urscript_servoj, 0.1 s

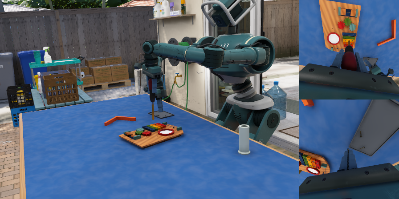R joints 91 56 -111 117 -93 59 107, 392 -183 51, 2 24 -97, -72 -66 -18, 2. L joints 94 15 -82 72 -84 94 63, 524 24 226, -2 -12 -99, 7 -99 12, 34. Torso joints 341. Base. Camera 1083 1354 520, -37 -90 -23, -92 39 -7
servoj([1.5842, 0.9770, -1.9391, 2.0427, -1.6238, 1.0230, 1.8590]) # right
rq_move(251) # right
servoj([1.6451, 0.2603, -1.4321, 1.2648, -1.4672, 1.6457, 1.0942]) # left
rq_move(175) # left
set_torso([0.341])
set_base([0.000, 0.000, 0.0000])

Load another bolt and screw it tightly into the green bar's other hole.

servoj([1.5578, 1.0010, -1.8929, 2.0077, -1.5450, 0.9634, 1.4469]) # right
rq_move(255) # right
servoj([1.6328, 0.2827, -1.4051, 1.2924, -1.4528, 1.6261, 0.9781]) # left
rq_move(254) # left
